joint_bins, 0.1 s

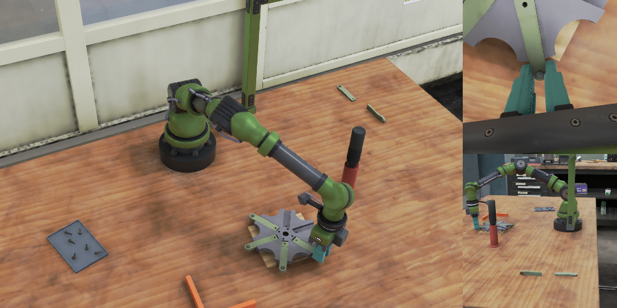R joints 6 60 41 67 -61 83 -15, 515 139 33, -6 -2 -100, -44 90 0, 17. Camera 1294 -541 1290, -65 35 -68, 45 89 3

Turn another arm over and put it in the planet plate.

128 128 128 127 128 129 128 21
